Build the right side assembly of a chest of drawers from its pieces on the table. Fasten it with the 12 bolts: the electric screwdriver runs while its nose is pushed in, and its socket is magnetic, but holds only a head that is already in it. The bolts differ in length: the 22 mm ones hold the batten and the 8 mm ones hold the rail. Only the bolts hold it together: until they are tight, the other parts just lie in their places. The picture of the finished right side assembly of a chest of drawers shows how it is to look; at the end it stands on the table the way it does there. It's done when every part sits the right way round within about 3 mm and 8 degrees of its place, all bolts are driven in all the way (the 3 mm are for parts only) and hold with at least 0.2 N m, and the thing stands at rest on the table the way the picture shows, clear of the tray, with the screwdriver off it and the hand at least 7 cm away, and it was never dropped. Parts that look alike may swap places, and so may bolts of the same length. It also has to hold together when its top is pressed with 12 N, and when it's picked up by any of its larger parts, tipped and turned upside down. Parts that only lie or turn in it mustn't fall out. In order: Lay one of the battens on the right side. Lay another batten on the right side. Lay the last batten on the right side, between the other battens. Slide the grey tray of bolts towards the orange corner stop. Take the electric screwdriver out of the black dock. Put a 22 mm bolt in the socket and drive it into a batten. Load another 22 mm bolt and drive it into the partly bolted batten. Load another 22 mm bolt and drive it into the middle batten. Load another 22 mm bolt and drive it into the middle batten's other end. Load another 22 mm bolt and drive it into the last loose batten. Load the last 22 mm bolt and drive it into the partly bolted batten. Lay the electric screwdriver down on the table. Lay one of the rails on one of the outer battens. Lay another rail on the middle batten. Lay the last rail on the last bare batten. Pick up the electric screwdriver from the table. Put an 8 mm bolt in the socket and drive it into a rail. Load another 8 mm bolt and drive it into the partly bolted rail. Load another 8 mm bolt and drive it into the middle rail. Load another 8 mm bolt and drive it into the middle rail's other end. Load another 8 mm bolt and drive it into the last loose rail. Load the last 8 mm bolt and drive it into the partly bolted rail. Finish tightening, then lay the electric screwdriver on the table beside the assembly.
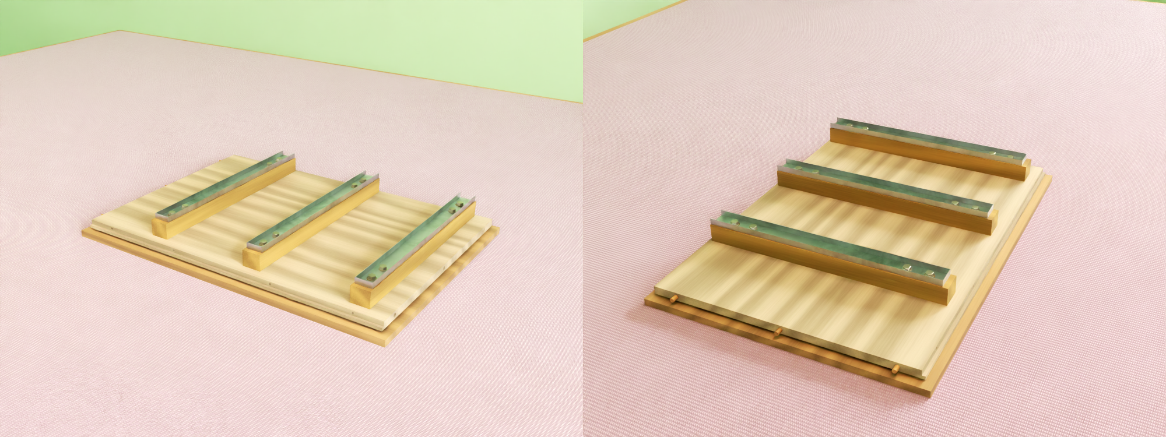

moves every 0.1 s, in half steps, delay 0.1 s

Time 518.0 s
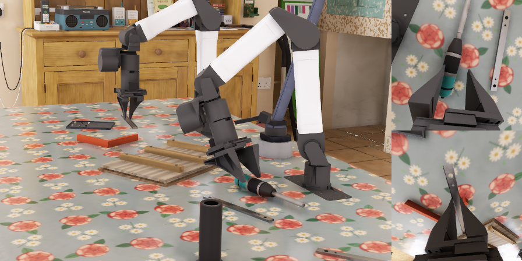C513 R448607737504600491594500534013 L533614605527592473423504437047

R575488391501466498500 L437516460514502523497
R586490395501466498500 L430516451511504526500
R598494398501466498500 L427516443509504530500
R605494408501466498500 L430518440506504531500
R611492417501464498500 L430518435502506531497
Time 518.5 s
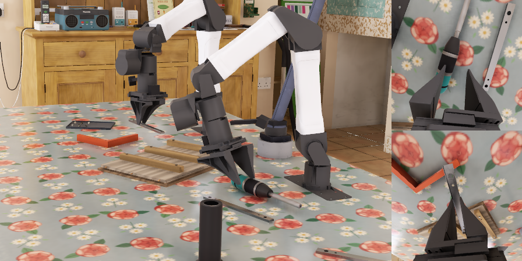C513 R461606714506600492581499558013 L529614601524596487426509433044

R616490426501466498500 L437514434500506530500
R622488432501466498500 L448512434498506525500
R615496445503470499500 L468508443499506517500
R600508458503476499500 L474502454503506514500
R575524473503486499500 L475500461503506512500
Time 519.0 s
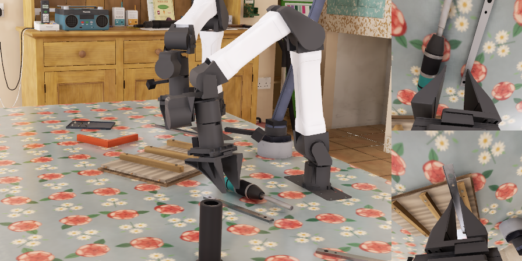C513 R484605698509599494562499578013 L519616590508599490427499432041

R549534482 L478500469504506510503
R530536487500500500500 L482500477503506508500
R514530487 L485500485503504508496
R507520488 L489500491502504505500
R502512490
